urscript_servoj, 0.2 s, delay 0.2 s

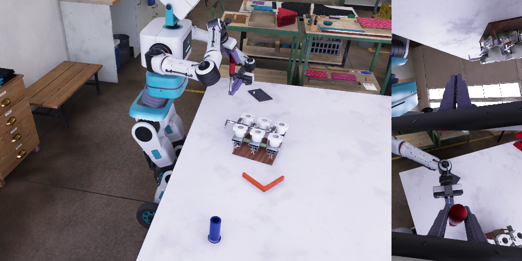R joints 96 34 -65 127 87 -80 40, 388 11 356, 36 51 -78, 82 -57 1, 34. L joints 59 46 -78 93 -35 59 88, 387 11 170, -29 -92 -27, 95 -31 0, 4. Torso joints 351. Base. Camera 501 -1699 1041, -15 82 -55, 98 19 2
servoj([1.6824, 0.5978, -1.1319, 2.2166, 1.5138, -1.3935, 0.7025]) # right
rq_move(187) # right
servoj([1.0248, 0.7980, -1.3647, 1.6254, -0.6059, 1.0365, 1.5277]) # left
rq_move(248) # left
set_torso([0.351])
set_base([0.000, 0.000, 0.0000])

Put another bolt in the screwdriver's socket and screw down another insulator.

servoj([1.6814, 0.5976, -1.1327, 2.2158, 1.5166, -1.3941, 0.7018]) # right
rq_move(255) # right
servoj([1.0233, 0.8019, -1.3631, 1.6348, -0.6028, 1.0321, 1.5288]) # left
rq_move(255) # left
set_base([0.000, 0.000, 0.0003])
